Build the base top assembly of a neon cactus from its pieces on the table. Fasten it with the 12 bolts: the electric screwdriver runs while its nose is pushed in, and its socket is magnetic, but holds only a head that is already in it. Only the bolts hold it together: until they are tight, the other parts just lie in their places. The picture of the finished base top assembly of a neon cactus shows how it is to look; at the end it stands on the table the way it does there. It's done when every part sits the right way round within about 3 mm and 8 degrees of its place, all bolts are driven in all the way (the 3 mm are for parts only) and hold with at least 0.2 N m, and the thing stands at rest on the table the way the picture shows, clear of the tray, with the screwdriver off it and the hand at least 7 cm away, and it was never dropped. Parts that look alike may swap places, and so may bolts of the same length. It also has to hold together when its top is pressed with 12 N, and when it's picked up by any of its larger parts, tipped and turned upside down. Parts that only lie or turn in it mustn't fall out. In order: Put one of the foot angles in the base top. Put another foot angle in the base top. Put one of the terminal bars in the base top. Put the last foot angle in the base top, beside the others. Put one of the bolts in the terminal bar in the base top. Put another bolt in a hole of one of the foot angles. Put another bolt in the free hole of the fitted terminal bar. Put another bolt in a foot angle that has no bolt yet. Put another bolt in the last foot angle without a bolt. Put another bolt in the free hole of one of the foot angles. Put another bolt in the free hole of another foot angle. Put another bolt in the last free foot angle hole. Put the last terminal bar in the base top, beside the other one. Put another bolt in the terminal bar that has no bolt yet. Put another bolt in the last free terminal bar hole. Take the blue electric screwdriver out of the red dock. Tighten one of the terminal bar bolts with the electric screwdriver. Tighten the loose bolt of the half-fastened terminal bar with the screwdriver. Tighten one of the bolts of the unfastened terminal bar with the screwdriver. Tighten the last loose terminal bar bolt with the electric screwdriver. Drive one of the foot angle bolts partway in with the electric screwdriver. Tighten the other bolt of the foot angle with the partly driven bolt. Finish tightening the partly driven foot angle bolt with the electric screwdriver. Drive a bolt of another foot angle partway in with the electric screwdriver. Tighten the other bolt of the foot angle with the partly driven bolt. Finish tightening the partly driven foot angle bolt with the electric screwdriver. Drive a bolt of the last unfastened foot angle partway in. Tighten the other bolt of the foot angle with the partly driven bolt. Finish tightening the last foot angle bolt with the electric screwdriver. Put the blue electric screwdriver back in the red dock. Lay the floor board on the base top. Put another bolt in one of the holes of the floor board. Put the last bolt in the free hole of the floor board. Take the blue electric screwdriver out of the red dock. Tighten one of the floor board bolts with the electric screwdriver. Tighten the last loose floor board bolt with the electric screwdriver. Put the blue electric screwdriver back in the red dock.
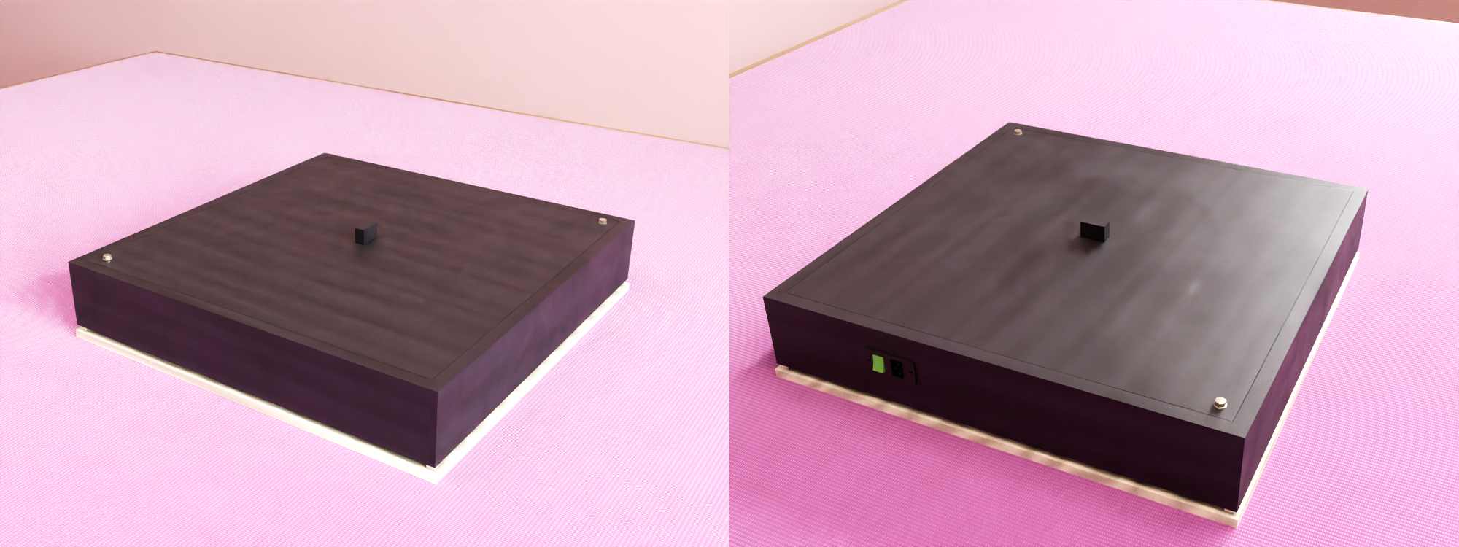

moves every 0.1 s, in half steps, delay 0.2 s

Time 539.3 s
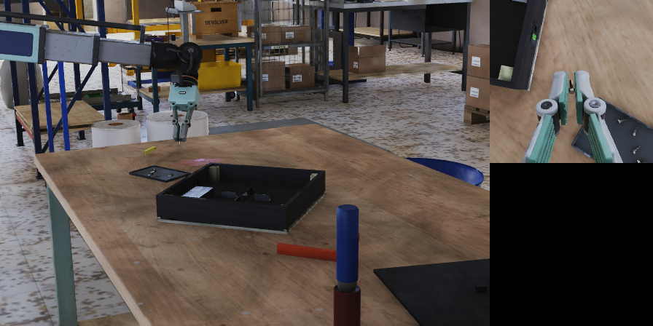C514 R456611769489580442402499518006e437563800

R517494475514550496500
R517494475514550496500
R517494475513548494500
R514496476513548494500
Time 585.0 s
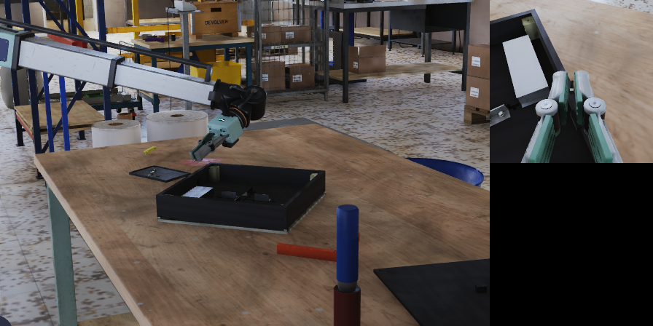C514 R469618741439543434427500568006e480587783

R513498494529522466500
R515500494529524466500
R514498496527524465500
R514500496527526465500
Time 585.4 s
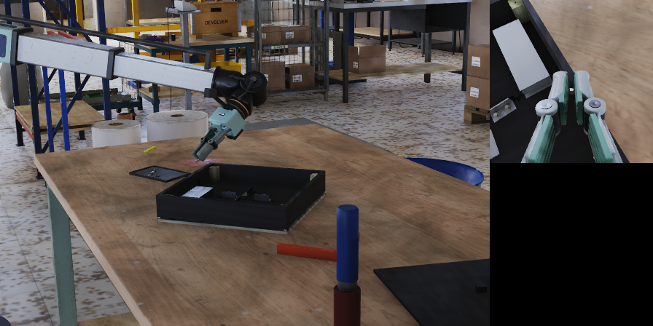C514 R471617740441563450435500576006e480578775

R515500494525526464500
R517498494523528463500
R518498492521528463500
R518500492519530462500
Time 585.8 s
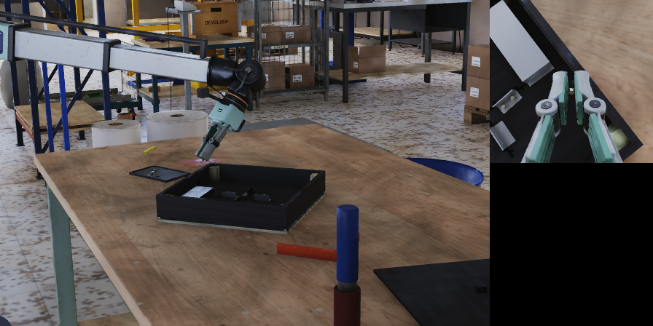C514 R473617739449579467446500584006e478569765

R518498492516530463500
R519498490514532462500
R521498491514532464500
R522498489511534465500
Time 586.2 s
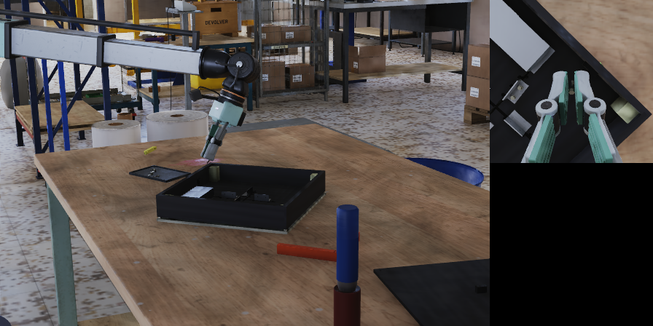C514 R476617738461591483460500592006e474563756

R522500489510536466500
R523498488507538467500
R523500488505540471500
R522498485502542471500
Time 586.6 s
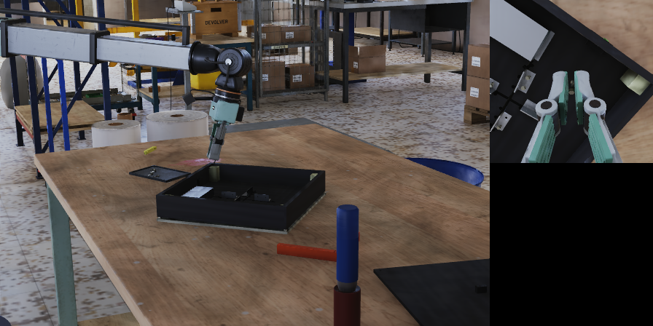C514 R479617737475597493474501597006e469559749

R524500486500544475500
R524500486500546479500
R525502484498546483500
R526500483499548486500
